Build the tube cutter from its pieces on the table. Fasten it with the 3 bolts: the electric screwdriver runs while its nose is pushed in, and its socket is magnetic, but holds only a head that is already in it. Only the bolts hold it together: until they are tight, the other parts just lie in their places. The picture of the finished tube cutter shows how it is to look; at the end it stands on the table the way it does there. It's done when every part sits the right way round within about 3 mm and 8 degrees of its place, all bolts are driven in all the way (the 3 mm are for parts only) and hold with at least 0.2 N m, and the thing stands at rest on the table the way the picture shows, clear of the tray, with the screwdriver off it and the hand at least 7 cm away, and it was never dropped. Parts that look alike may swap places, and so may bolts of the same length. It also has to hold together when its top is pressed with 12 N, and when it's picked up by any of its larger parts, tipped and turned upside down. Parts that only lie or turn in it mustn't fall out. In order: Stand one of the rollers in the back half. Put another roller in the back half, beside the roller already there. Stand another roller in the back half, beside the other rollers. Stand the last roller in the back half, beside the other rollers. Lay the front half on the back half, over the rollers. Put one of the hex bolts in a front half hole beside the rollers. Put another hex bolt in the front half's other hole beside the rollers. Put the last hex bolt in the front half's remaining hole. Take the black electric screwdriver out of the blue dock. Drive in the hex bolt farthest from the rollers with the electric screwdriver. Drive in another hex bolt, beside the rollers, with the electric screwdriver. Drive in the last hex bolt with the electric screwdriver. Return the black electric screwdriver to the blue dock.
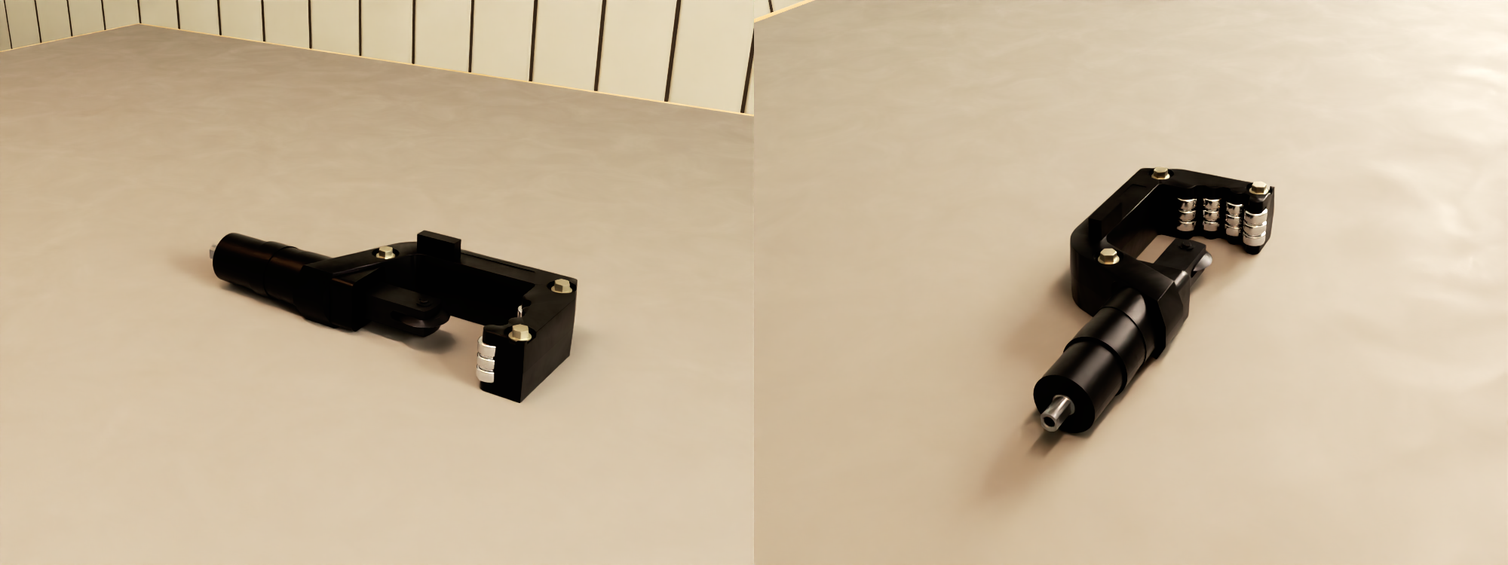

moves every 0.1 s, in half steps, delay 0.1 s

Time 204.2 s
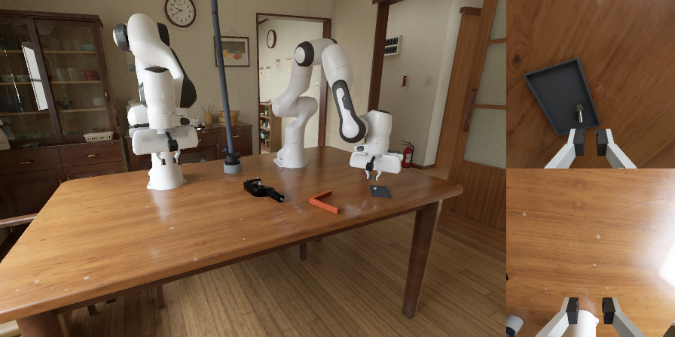C518 R434565458500600501413501451026e391454551 L634607523497600498418499557013e578472576

L510500498
hold
hold
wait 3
L500500500502500501500
hold
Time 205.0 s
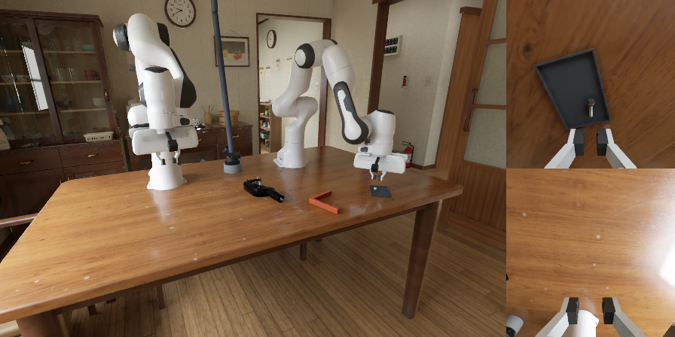C518 R434565457500600501413501451026e391454551 L637607522500600500417500555013e578473574

hold
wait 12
L500502500
L502508501
L503516504
L504524506
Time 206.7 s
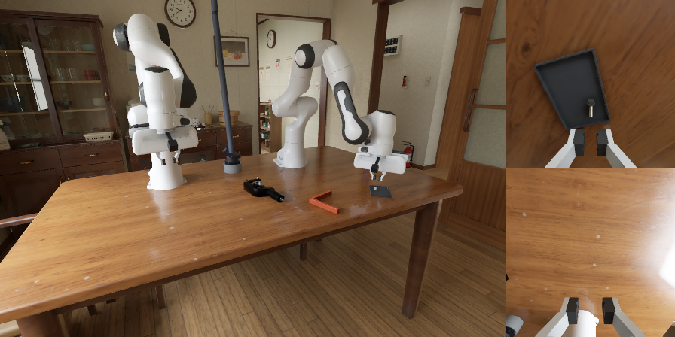C518 R434565458500600501413501451026e391454551 L638608522500600500417499555013e578473574

L504530506
L504532506
L502530505
L501522503
L501516503
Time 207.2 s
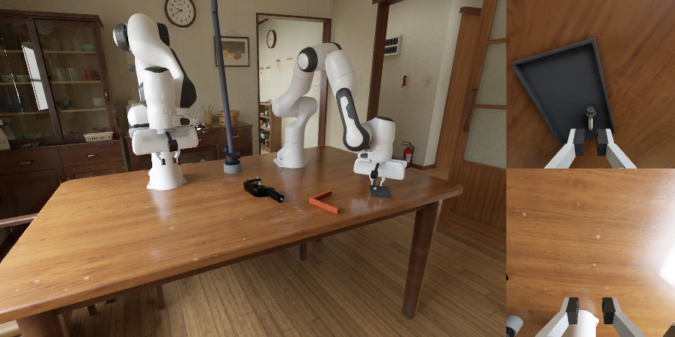C518 R434565458500600501413501451026e391454551 L638615524499600500417499555013e581478570

L501508498
L500506500
hold
hold
L501500498500500500487
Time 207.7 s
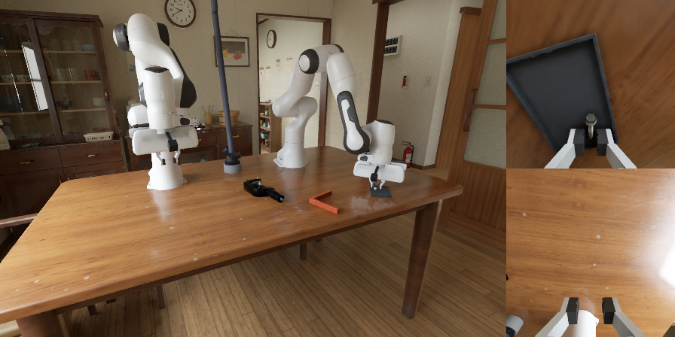C518 R434565458500600501413501451026e391454551 L638618524499600500417499555013e582479569

hold
L500500500
hold
hold
hold
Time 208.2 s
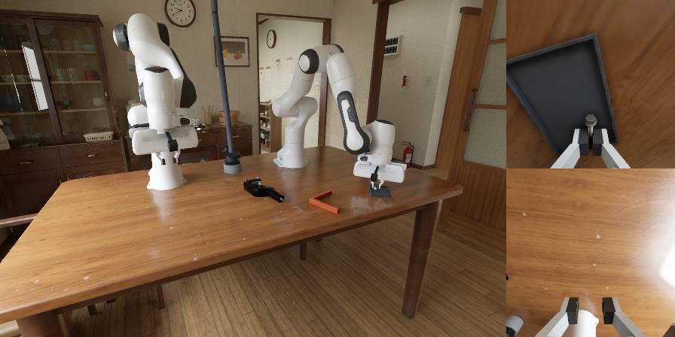C518 R434565458500600501413501451026e391454551 L638618524499600500417499555004e582479569

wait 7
L500496500
L500492500
L504488497
L507488495
L509492491
L509498491
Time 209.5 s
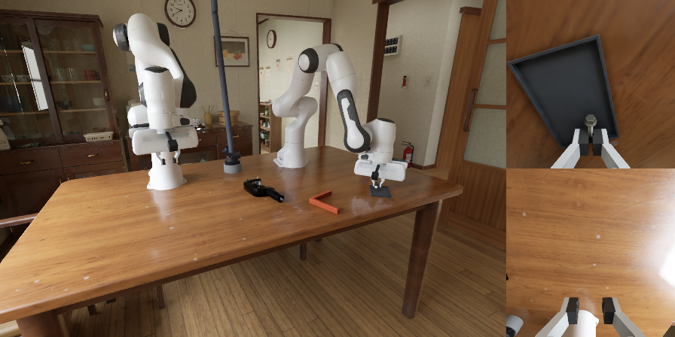C518 R434565458500600501413501451026e391454551 L639616524500600500417499555004e581478570

L507506495
L505510498
L500512500
L500508500
L500504500
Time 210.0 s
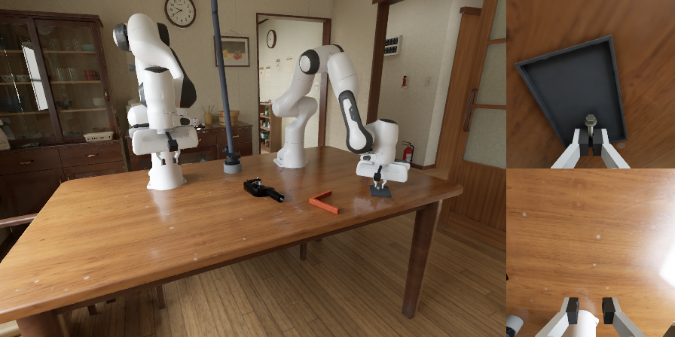C518 R434565458500600501413501451026e391454551 L641617522499600501417499555004e582480568

hold
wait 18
L500500500500500500515
L500500500500500500509
hold
hold
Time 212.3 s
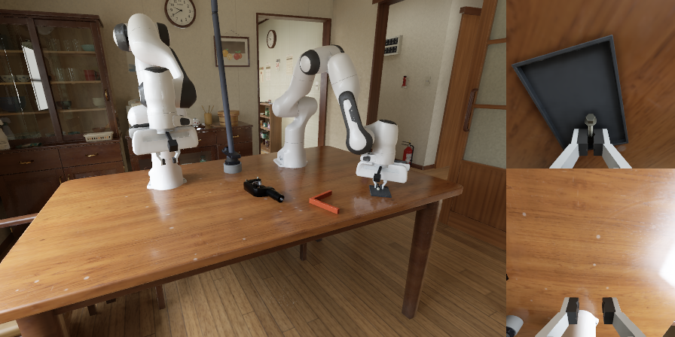C518 R434565458500600501413501451026e391454551 L641618522499600500417499555012e582480568

hold
L500496500
L500490500
L500478500502500496500
L501466503507500495506
L500460500513500491500
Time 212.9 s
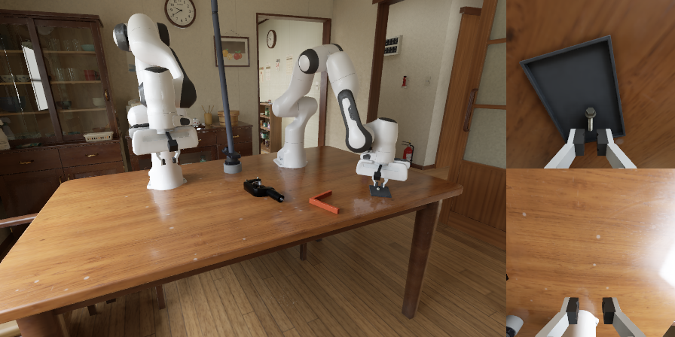C518 R434565458500600501413501451026e391454551 L641615523501600502417500555013e581479569

L502460501517500488500
L500470500516500490500
L502480501513500491500
L500492500
L500496500504500497500
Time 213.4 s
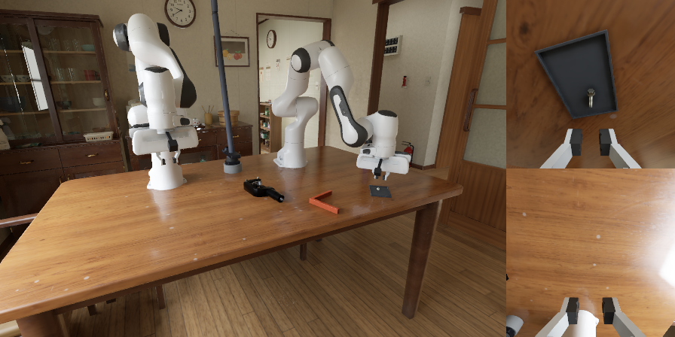C518 R434565458500600501413501451026e391454551 L641607523509599514417500555019e573476570

hold
hold
hold
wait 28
L499504497503500499500
L495510493504502497500
